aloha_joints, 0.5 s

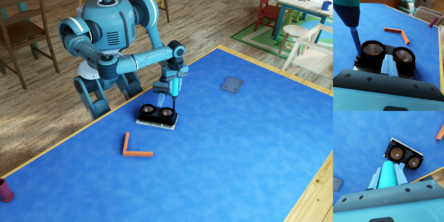R joints 90 11 -88 84 -91 92 -85, 465 10 188, 1 -1 -100, -37 -93 0, 34. L joints 0 20 -32 117 48 -44 147, 394 -19 67, 45 -80 -39, -87 -49 -1, 0. Torso joints 369. Base. Camera 1231 -883 1056, -51 56 -65, 73 68 2
[-0.007, 0.345, -0.552, 2.037, 0.839, -0.772, 2.568, 0.00, 1.573, 0.195, -1.537, 1.470, -1.582, 1.610, -1.488, 0.31, 0.369, 0.000, 0.000, 0.000]

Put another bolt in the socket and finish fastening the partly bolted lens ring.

[-0.006, 0.343, -0.554, 2.029, 0.830, -0.784, 2.573, 0.00, 1.585, 0.202, -1.527, 1.476, -1.571, 1.620, -1.487, 0.00, 0.368, 0.000, 0.000, 0.000]
